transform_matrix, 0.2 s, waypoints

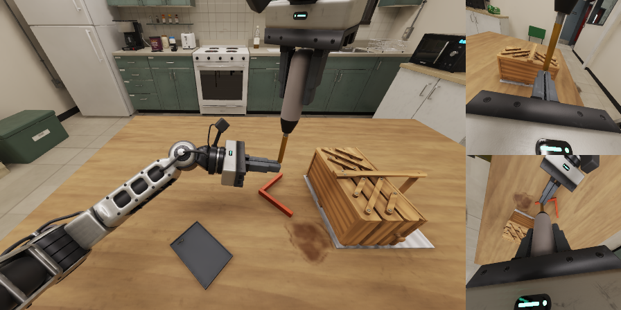R 423 -101 389, 9 -9 -99, 71 71 0, 35. L 421 -89 218, 0 -99 -12, -100 0 0, 1. Base. Camera 126 2 486, 78 2 -62, 2 -100 0
right matrix: -0.701 0.708 0.092 0.423 0.702 0.707 -0.090 -0.101 -0.129 0.002 -0.992 0.389; gripper: 0.035
left matrix: 0.002 -1.000 -0.001 0.421 -0.125 0.001 -0.992 -0.089 0.992 0.002 -0.125 0.218; gripper: 0.001
base: 0.000 0.000 0.000

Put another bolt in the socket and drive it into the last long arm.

right matrix: -0.700 0.708 0.091 0.423 0.702 0.706 -0.091 -0.101 -0.128 0.001 -0.992 0.386; gripper: 0.026
left matrix: 0.000 -1.000 0.000 0.421 -0.113 0.000 -0.994 -0.089 0.994 0.000 -0.113 0.222; gripper: 0.000
